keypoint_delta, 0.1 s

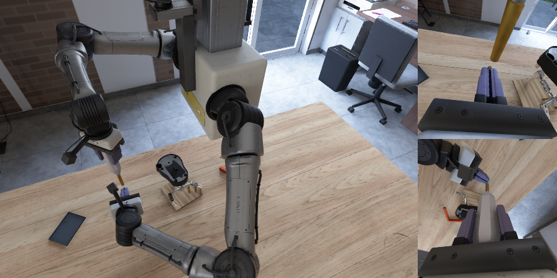R -280 583 467, 0 100 1, -93 0 37, 34. L -276 781 453, -33 38 87, 94 1 35, 2. Base. Camera 1701, 1 73 68, 100 -2 0

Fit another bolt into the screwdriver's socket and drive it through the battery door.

R500499500470500513532500488 L520520506467462501462462490 B500500500
